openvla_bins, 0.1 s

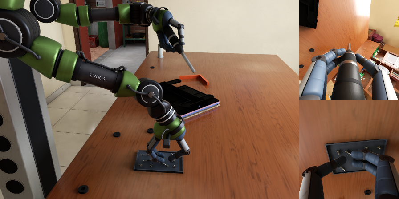R 50 187 759, -6 90 43, -100 -8 5, 10, tips 0 -14 129, 12 13 130, -12 13 130. L 100 -193 890, 48 84 -24, 54 -50 -68, 20, tips 0 20 144, 12 -17 146, -12 -17 146. Base. Camera 511, -2 -91 -42

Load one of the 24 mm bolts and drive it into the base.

128 130 129 128 131 129 21 128 128 128 128 128 128 128 128 128 128 128 128 128 128 128 11 128 128 128 128 128 128 128 128 128 128 128 128
